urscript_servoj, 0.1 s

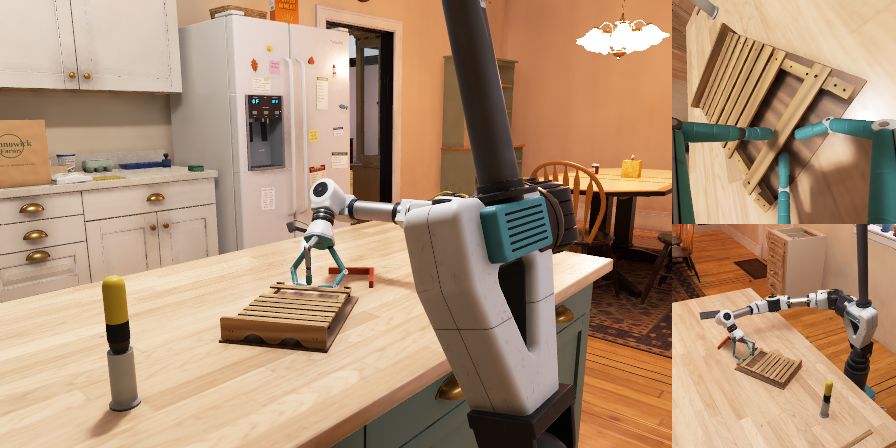R joints 91 41 -72 50 -67 104 -109, 663 -206 15, -33 55 -77, 40 -66 -64, 32, tips 0 -22 167, 19 12 168, -20 11 167. Torso joints 161. Base. Camera -246 617 446, 69 -70 -20, -71 -70 -1
servoj([1.5838, 0.7080, -1.2549, 0.8687, -1.1696, 1.8130, -1.9011])
rq_move(208)
set_thumb([0.000, -0.022, 0.167])
set_index([0.019, 0.012, 0.168])
set_middle([-0.020, 0.011, 0.167])
set_torso([0.161])
set_base([0.000, 0.000, 0.0000])

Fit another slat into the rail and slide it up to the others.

servoj([1.5676, 0.7114, -1.2526, 0.8880, -1.1686, 1.7944, -1.8901])
rq_move(209)
set_index([0.018, 0.012, 0.167])
set_middle([-0.019, 0.011, 0.167])
set_base([0.000, 0.000, 0.0001])
